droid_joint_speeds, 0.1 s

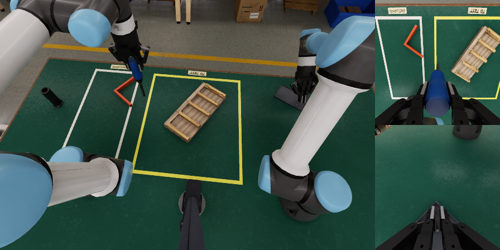R joints -15 31 96 88 108 159, 526 -481 55, -66 -14 -74, -22 98 0, 8. L joints 6 -17 110 93 90 6, 409 251 311, 1 0 -100, 0 -100 0, 35. Camera -96 7 845, 47 5 -88, 11 -99 0

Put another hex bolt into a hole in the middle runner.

[0.05, 0.18, -0.15, 0.03, -0.01, 0.01, 0.89, 0.00, 0.00, 0.00, 0.00, 0.00, 0.00, 0.77]
